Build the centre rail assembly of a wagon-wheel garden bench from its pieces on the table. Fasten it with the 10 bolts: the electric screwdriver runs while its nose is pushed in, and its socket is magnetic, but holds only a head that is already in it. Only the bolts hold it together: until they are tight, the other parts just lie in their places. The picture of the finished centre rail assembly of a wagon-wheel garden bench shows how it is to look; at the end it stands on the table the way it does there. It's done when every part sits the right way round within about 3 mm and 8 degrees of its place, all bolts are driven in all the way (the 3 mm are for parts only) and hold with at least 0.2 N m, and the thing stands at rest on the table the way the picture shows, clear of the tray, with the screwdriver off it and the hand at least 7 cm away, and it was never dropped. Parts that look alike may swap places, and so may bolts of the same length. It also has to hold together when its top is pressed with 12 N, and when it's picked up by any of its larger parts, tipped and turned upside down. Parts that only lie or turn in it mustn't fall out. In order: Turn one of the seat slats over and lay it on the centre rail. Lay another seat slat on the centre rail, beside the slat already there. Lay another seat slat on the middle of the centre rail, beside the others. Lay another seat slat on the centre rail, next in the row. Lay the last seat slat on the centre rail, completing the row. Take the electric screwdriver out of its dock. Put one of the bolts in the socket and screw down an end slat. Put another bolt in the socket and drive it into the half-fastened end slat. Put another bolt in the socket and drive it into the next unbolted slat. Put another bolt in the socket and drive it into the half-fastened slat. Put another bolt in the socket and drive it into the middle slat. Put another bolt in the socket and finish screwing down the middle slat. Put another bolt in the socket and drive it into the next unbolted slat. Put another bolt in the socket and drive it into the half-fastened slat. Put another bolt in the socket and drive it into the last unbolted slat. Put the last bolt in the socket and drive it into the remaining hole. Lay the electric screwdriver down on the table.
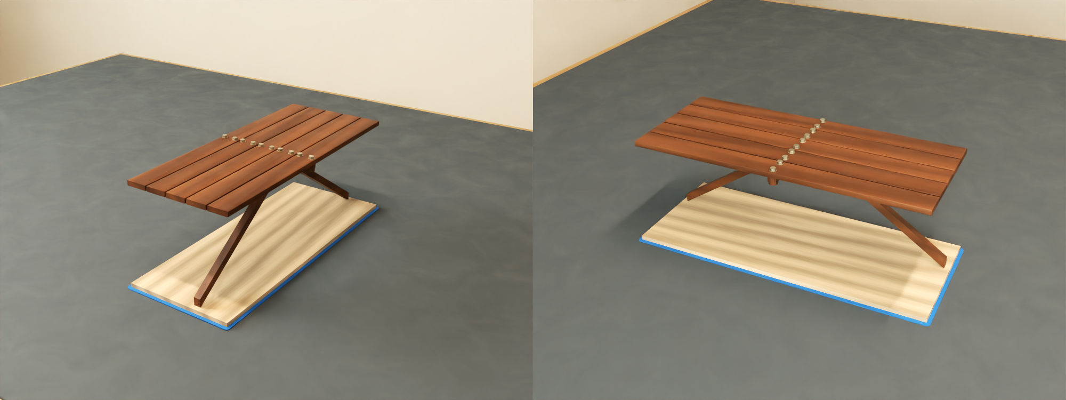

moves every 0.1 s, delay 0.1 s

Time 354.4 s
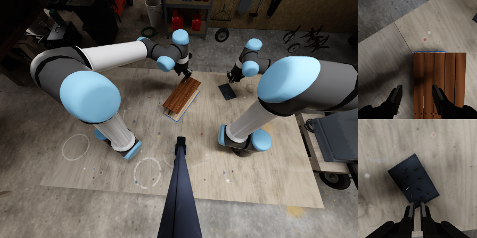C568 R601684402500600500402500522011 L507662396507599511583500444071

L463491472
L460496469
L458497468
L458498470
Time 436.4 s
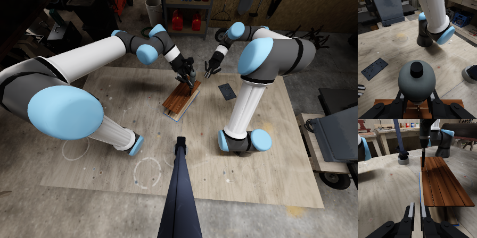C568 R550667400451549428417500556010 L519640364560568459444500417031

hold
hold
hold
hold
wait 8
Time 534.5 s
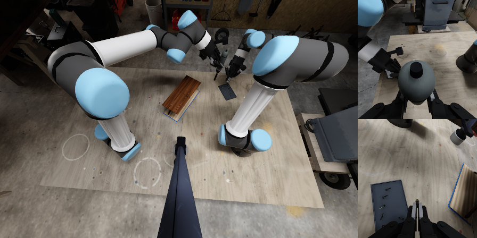C568 R591678399468575443407463504002 L562628387572569491487501401031

R491494498473526505500 L516508509501498499500
R492494498473526505500 L511509505
R493494499473527504500 L508507504
R493494499474526504500
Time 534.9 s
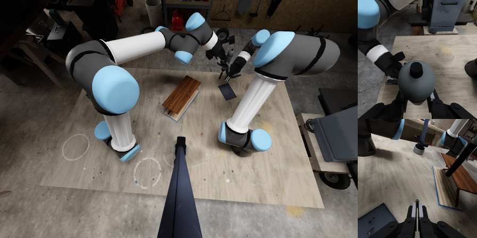C568 R587674398437545437423471557002 L571631390573569494491501400031

R492494499475525504500 L501501501
R490495498477523504500
R487498496481519504500
R484500493487513502500
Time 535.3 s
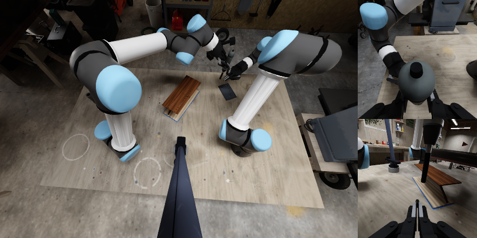C568 R583672397415521451449494586002 L572632391573568495491502400031

R481502491
R483502491499501500500
R488502493 L499499500
R494501496
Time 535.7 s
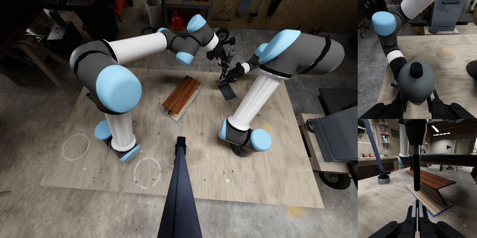C568 R576673394411516457456500590002 L572632391573568495491502400031

R497501499
L500499500
R500500500
hold
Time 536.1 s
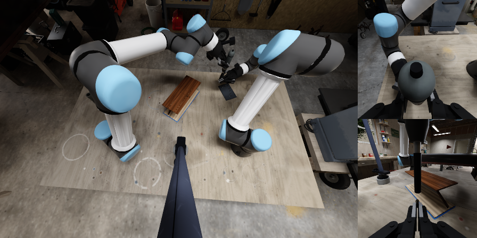C568 R574673393411516457456500590002 L572632391573568495491502400031

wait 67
L500503500
L501507500
L501509500
L500507500
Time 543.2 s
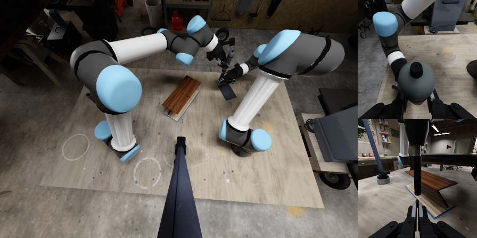C568 R575673393411516457456500590002 L572634391573568495491502400031

L500505500
L500503500
L500502500
L500501500
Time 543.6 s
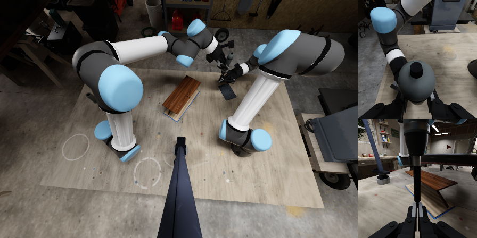C568 R575673393411516457456500590002 L572636391573568495491502400031

R500500500500498500500 L499500500
R500499500500494500500
R500499500500499500500 L500500500
R500500500500509500500
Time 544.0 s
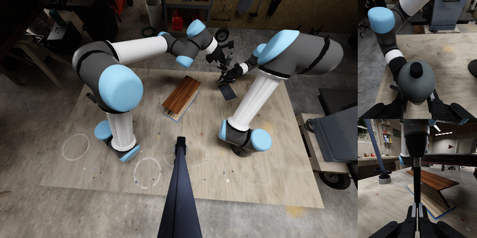C568 R575673393413516453452500588002 L572637391573568495491502400031

hold
R500499500500499500500
R500499500500495500500
L500500500
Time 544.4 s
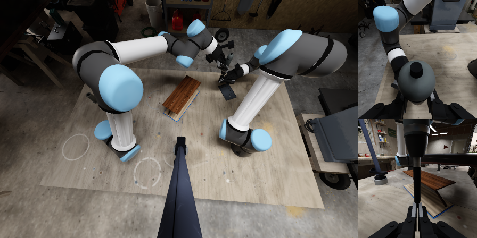C568 R575673393410516459458500591002 L572637391573568495491502400031

hold
R500500500
L500500500
hold
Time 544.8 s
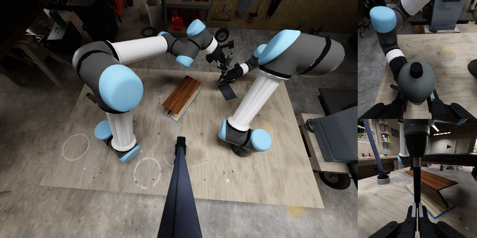C568 R575673393411516457456500590002 L572637391573568495491502400031

R500499500
hold
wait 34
R500500500500500501514
R500500500500500501504
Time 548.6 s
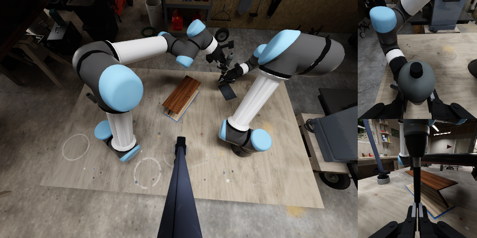C568 R575673393411516457456500590005 L572637391573568495491502400031

R500500500500500500500
hold
hold
R503500501 L500495501
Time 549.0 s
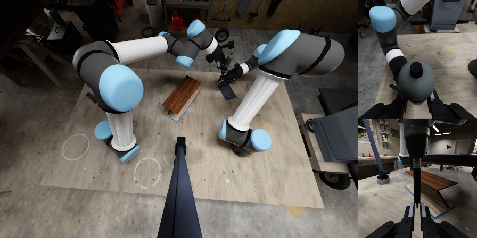C568 R575673393411516457456500590010 L572637391573568495491502400031

R506499503 L499492501
R511498506 L493491498500501499500
R515497508 L486493494500503499500
R512493511501497498500 L478496491500506500500
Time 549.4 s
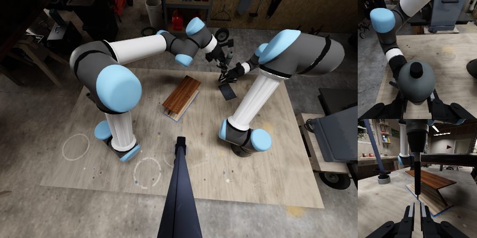C568 R579672395411516457456500590010 L569634390573568493489502401031

R503489514503494496500 L471499488500508501500
R487486515505489495500 L465499486500509500500
R473485515506486493500 L460499484499510500500
R464484514507484492500 L457499483499511501500
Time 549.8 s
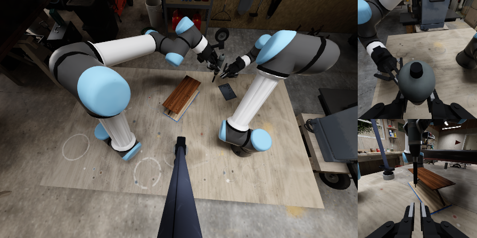C568 R575667402420526446443498582010 L554634384572568485477502403031

R460483514508483492500 L454499481499512501500
R462484513508484492500 L455500481499513501500
R463483513507485492500 L454499481499513501500
R467487510506487493500 L456498482499512501500
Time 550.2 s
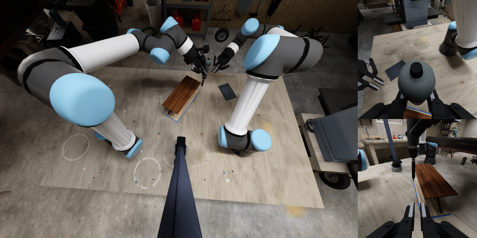C568 R558659408440542432425498566010 L535634376568568472461502408031

R470492506505489494500 L457498483499512501500
R477499499503493497500 L461500484499511501500
R484505492501497499500 L467501486499510501500
R491508491 L478507491499507501500
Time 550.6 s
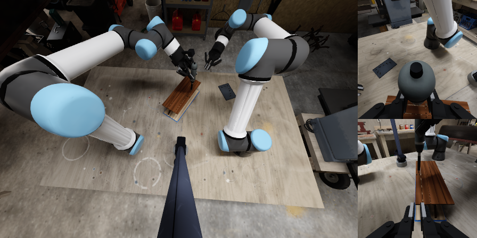C568 R548658408451549428417500556010 L518634370563568462447502415031

R495506492 L487512495500504501500
R498503495 L494514498
R499501498501500500500 L498511499
L499506500
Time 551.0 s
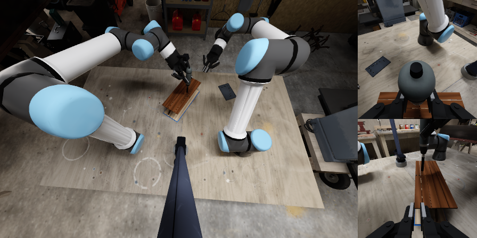C568 R546660406451549428417500556010 L514639368561568460444501417031

hold
L500499500
hold
hold
hold
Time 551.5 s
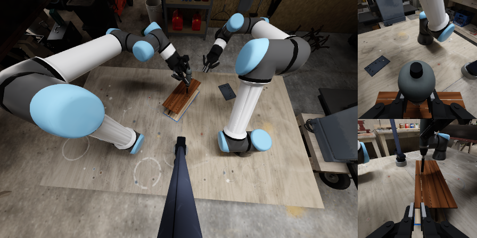C568 R546660406451550428417499556010 L514640368561568460444501417031

hold
hold
hold
hold
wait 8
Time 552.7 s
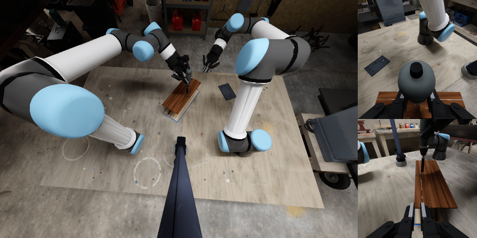C568 R546660406451550428417500556010 L514640368561568460444501417031

hold
hold
hold
hold
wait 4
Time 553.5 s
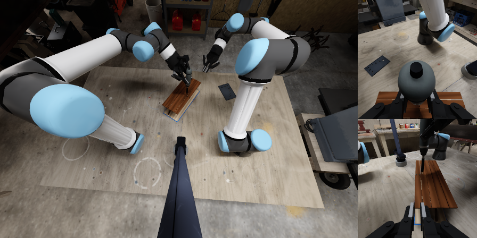C568 R546660406451550428417500556010 L514640368561568460444501417031

hold
hold
hold
hold
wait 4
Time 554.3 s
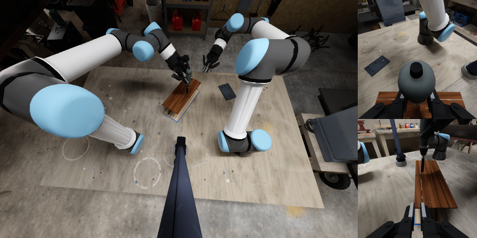C568 R546660406451550428417500556010 L514640368561568460444501417031

hold
hold
hold
hold
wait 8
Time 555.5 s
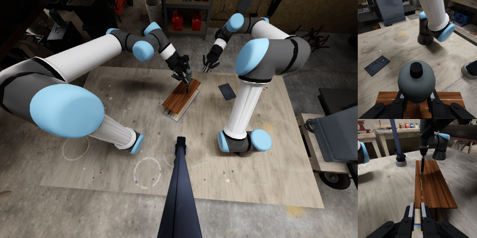C568 R546660406451550428417500556010 L514640368561568460444501417031

hold
hold
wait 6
R499502498 L499500499
R496505494 L498501498
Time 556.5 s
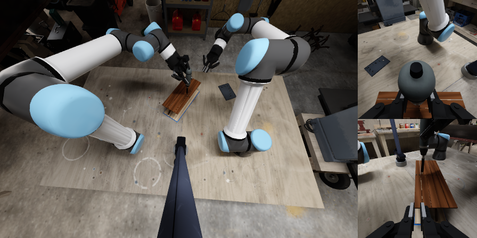C568 R546660405451550428417500556010 L514640368561568460444501417031

R493508489 L498503497
R490512485 L498504498
R488514482 L499503499
R486515480 L499502500
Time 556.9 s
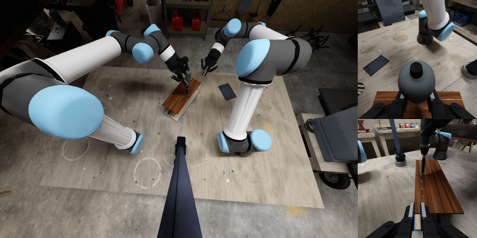C568 R542665399451549428417500556010 L513641367561568460444501417031

R486515479 L500502500
R488515481 L500502500
R490514484 L500502500
R492512489
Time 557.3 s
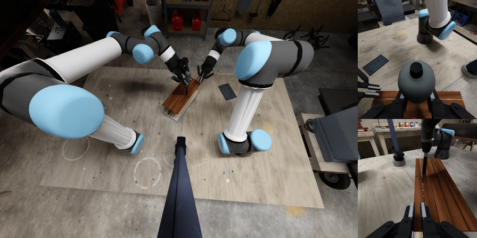C568 R537672391451549428417500556010 L513643367561568460444501417031

R495508493 L500501500
R498506497
R499505498
R500504499
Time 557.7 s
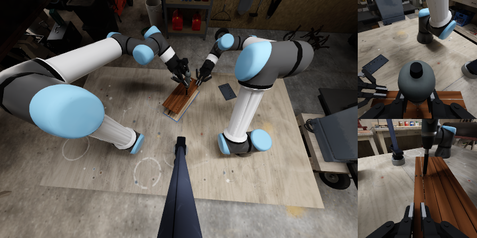C568 R535675389451549428417500556010 L513643367561568460444501417031

R500502500
hold
R500502500
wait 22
L500500500
L500502500
L500503500
L499504500
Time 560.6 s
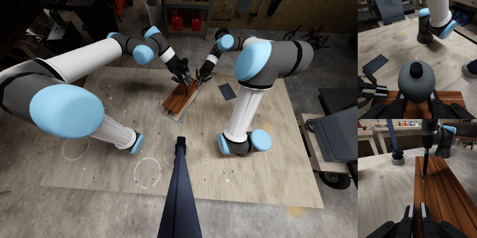C568 R535675389451549428417499556010 L513644367561568460444501417031

L499504500
L500504500
L500504500
hold
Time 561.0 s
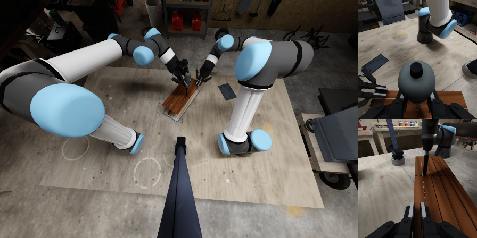C568 R535675389451549428417499556010 L513645367561568460444501417031

hold
L500503500
hold
L500503500
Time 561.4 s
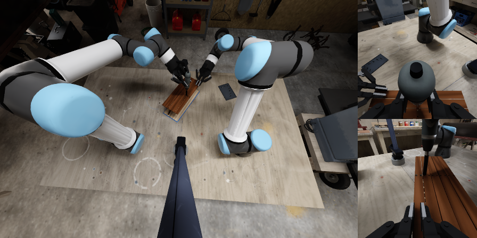C568 R535675389451549428417499556010 L513645367562568460444501417031

L500504500
hold
hold
hold
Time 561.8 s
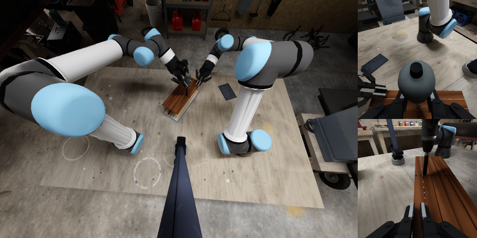C568 R535675389451549428417499556010 L513645367561568460444501417031

hold
hold
L500503500
hold
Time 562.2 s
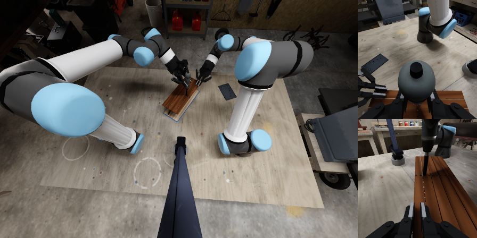C568 R535675389451549428417499556010 L513645367561568460444501417031

L500504500
hold
hold
hold
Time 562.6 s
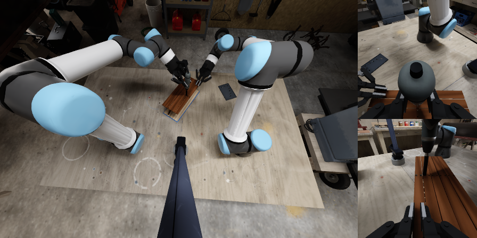C568 R535675389451549428417499556010 L513646367561568460444501417031

hold
hold
hold
L500504500
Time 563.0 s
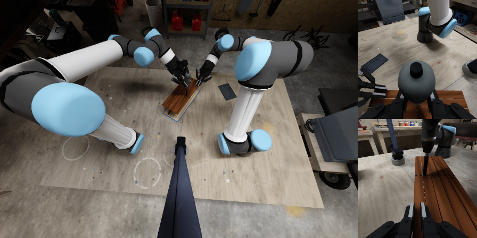C568 R535675389451549428417499556010 L513646367561568460444501417031

hold
hold
hold
hold
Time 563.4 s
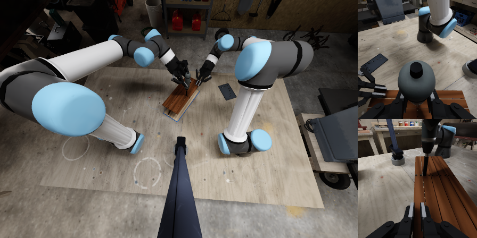C568 R535675389451549428417499556010 L513646367561568460444501417031

hold
hold
L500503499
hold
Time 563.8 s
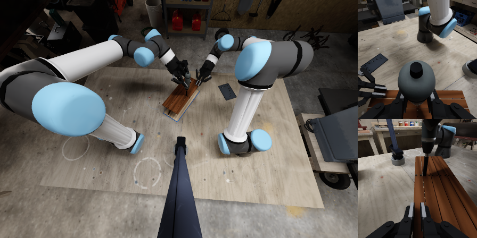C568 R535675389451549428417499556010 L513646367561568460444501417031

L500503500
L500504500
hold
hold
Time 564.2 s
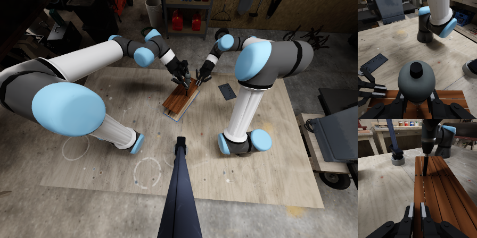C568 R535675389451549428417499556010 L513646367562568460445501417031

hold
hold
hold
hold
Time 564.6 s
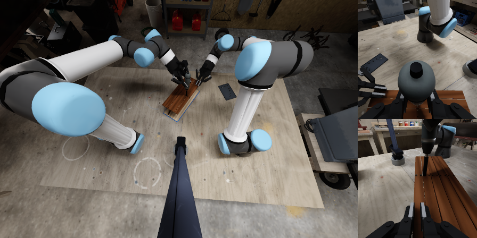C568 R535675389451549428417499556010 L513646367561568460444501417031

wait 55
L500501500
L500499500
L500497499
L500496499
